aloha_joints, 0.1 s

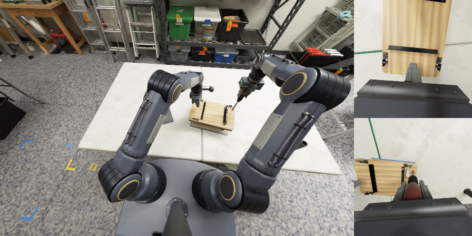R joints 4 41 -12 65 -12 69 -8, 579 -348 253, 2 1 -100, -1 -100 -1, 35. L joints -35 70 -20 60 15 58 98, 559 -91 147, -4 -20 -98, -98 18 0, 0. Torso joints 560. Base. Camera 43 5 798, 52 5 -85, 10 -100 0
[-0.605, 1.216, -0.350, 1.055, 0.256, 1.006, 1.711, 0.00, 0.062, 0.720, -0.215, 1.141, -0.212, 1.209, -0.148, 0.31, 0.560, 0.000, 0.000, 0.000]

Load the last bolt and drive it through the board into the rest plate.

[-0.605, 1.216, -0.350, 1.056, 0.256, 1.006, 1.711, 0.00, 0.063, 0.721, -0.214, 1.136, -0.211, 1.217, -0.150, 0.00, 0.560, 0.000, 0.000, 0.000]
